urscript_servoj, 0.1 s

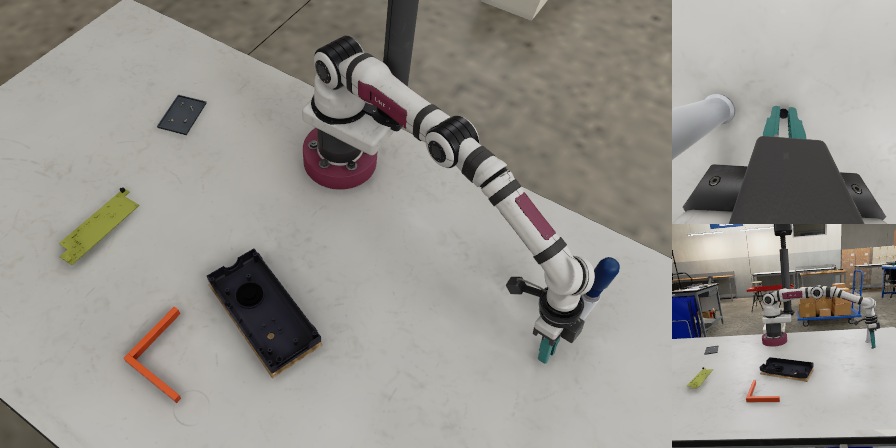R joints -72 77 32 -18 72 -28, 184 585 21, 3 16 -99, 98 -17 0, 11. Camera 766 509 1086, -47 -32 -83, -56 83 0
servoj([-1.2593, 1.3489, 0.5622, -0.3218, 1.2488, -0.4943])
rq_move(219)

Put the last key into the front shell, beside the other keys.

servoj([-1.2601, 1.3612, 0.5586, -0.3173, 1.2360, -0.4893])
